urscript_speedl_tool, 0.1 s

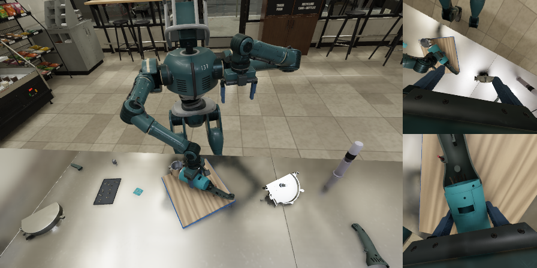R -71 813 564, 0 100 -1, -55 -1 -84, 70. L 125 425 689, 0 100 0, 99 0 14, 110. Base. Camera 1618, -4 67 74, 100 6 0

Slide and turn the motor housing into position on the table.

speedl(in_tool([-0.033, -0.038, -0.003, 0.01, 0.05, -0.53]), a=5) # right
rq_move(115) # right
speedl(in_tool([0.000, 0.000, 0.000, 0.00, 0.00, 0.00]), a=5) # left
rq_move(0) # left
set_base([0.000, 0.000, 0.00])
